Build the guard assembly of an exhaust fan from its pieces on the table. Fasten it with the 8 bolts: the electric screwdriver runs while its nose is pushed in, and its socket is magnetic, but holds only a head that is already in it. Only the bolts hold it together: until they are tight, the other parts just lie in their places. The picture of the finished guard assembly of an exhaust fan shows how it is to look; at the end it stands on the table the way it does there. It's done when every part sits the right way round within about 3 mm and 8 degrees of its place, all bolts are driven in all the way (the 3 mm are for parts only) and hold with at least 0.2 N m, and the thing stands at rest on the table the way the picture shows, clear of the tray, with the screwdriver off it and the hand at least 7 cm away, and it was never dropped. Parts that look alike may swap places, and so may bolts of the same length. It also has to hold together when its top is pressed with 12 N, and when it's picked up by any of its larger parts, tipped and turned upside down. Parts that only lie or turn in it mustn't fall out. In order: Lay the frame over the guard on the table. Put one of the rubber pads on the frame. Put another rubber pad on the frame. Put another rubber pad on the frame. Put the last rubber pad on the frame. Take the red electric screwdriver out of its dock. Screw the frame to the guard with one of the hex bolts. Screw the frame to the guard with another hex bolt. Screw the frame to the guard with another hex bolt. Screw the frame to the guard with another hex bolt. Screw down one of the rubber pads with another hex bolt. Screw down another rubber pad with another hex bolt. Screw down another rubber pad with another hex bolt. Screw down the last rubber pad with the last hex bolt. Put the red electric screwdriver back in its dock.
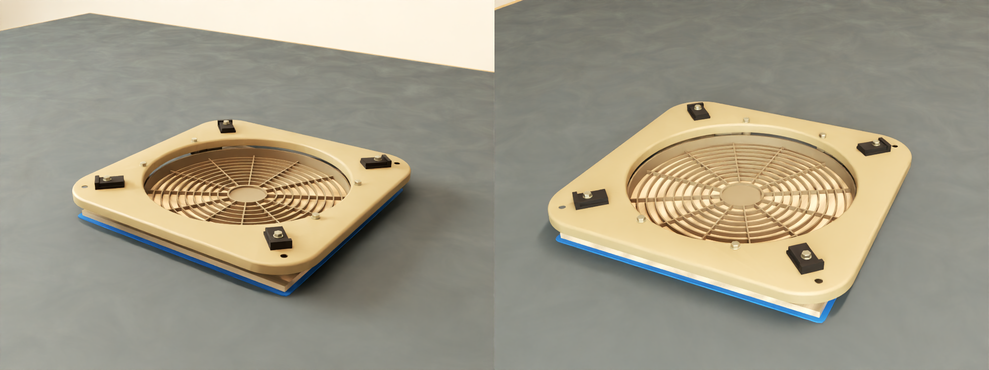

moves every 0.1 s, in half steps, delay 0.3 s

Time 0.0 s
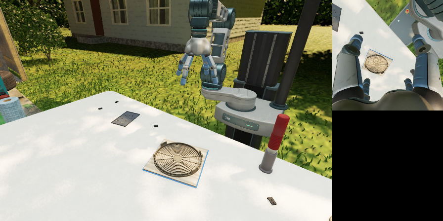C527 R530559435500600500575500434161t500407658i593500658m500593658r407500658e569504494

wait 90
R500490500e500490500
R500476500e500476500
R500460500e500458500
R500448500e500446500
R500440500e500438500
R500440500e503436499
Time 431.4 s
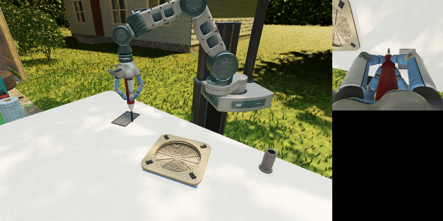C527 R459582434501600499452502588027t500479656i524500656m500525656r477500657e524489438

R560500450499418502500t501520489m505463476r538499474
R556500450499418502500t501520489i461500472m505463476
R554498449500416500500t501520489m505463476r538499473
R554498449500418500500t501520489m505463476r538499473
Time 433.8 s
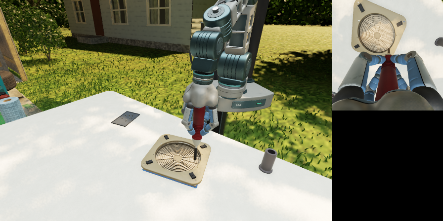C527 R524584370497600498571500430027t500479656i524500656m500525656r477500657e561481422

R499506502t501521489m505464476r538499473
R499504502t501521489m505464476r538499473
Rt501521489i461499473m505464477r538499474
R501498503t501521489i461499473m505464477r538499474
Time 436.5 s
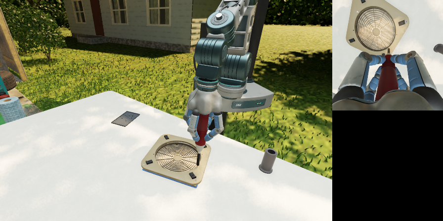C527 R526588369497600497576501435027t500479656i524500656m500525656r477500657e561482420

R500502500t501521489i461499473m505464477r538499473
Rt501521489i461499473m505464477r538499473
Rt501521489i461499473m505464477r538499473
Rt501521489i461499473m505464477r538499473
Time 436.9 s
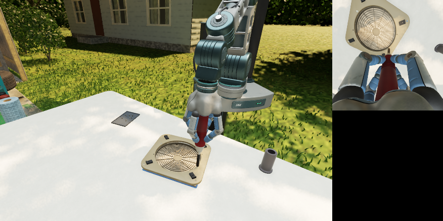C527 R526589368497600498576501435027t500479656i524500656m500525656r477500657e560482419

Rt501521489i461499473m505464477r538499473
Rt501521489i461499473m505464477r538499473
Rt501521489i461499473m505464477r538499473
Rt501521489i461499473m505464477r538499473
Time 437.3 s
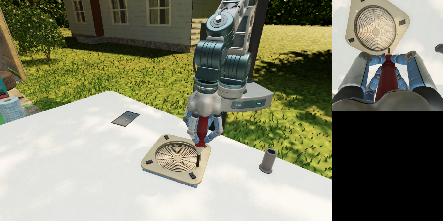C527 R526589368497600498576501435027t500479656i524500656m500525656r477500657e560482419

Rt501521489i461499473m505464477r538499473
R502498501t501521489i461499473m505464477r538499473
Rt501521489i461499473m505464477r538499473
R501500503t501521489i461499473m505464477r538499473
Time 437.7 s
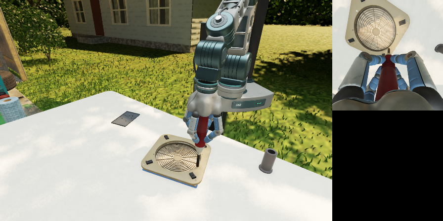C527 R526589368497600498576501435027t500479656i524500656m500525656r477500657e560482419

R499500502t501521489i461499473m505464477r538499473
R497498501t501521489i461499473m505464477r538499473
R496498498t501521489i461499473m505464477r538499473
Rt501521489i461499473m505464477r538499473
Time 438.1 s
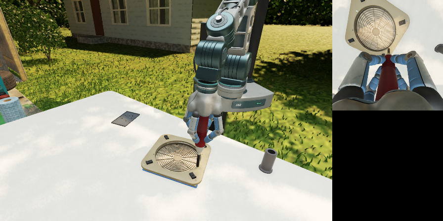C527 R526589369497600497576501435027t500479656i524500656m500525656r477500657e560482419

R499498497t501521489i461499474m505464477r539499473
R502498496t501521489i461499474m505464477r539499473
R505498498t501521489i462499474m505464477r539499473
Rt501521489i462499474m505464477r539499473
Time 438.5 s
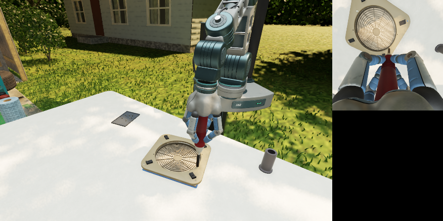C527 R525589368497600498576501435027t500479656i524500656m500525656r477500657e560482419

R503500504t501521489i461499473m505464477r539499473
R500498504t501521489i461499473m505464477r538499473
R497498505t501521489i461499473m505464477r538499473
Rt501521489i461499473m505464478r538498473
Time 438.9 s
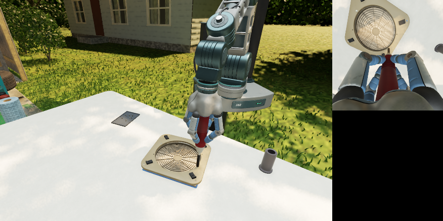C527 R526589368497600498576501435027t500479656i524500656m500525656r477500657e560482419

R498498499t501521489i461499473m505464478r539498473
R500498496t501521489i461499473m505464478r539498473
Rt501521489i461499473m505464477r539498473
Rt501521488i461499473m505464477r539498472
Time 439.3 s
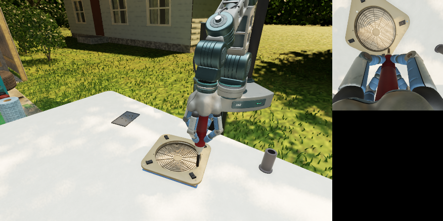C527 R526589369497600497576501435027t500479656i524500656m500525656r477500657e560482419

R500498500t501521489i461499474m505464477r539498473
Rt501521489i462499474m505464477r539498473
Rt501521489i462499474m505464477r539498473
Rt501521488i461499473m505464477r539498472
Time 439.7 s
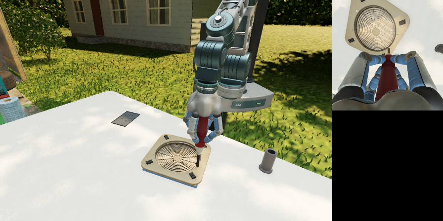C527 R526589368497600498576501435027t500479656i524500656m500525656r477500657e560482419

R500502500t501521488i461499473m505464477r539498472
R500506500t501521488i461499473m505464477r539498472
R500510500t501521489i462499475m505464478r539498473
Rt501521489i462499474m505464477r539498472
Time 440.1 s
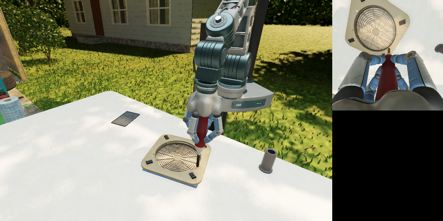C527 R526589368497600498576501435027t500479656i524500656m500525656r477500657e560482419

Rt501521489i462499474m505464477r539498472
Rt501521489i462499474m505464477r539498472
R500506500t501521489i462499474m505464477r539498472
Rt501521489i462499474m505464477r539498472
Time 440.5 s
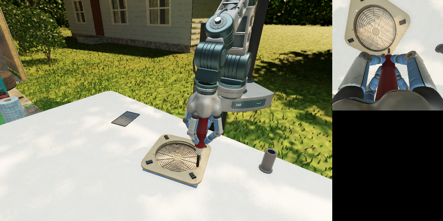C527 R526590368497600497576501435027t500480656i524500656m500525656r477500657e559482418

Rt501521489i462499475m505464478r539498473
R500506500t501521489i462499475m505464478r539498473
Rt501521489i462499475m505464478r539498473
Rt501521489i462499474m505464477r539498472
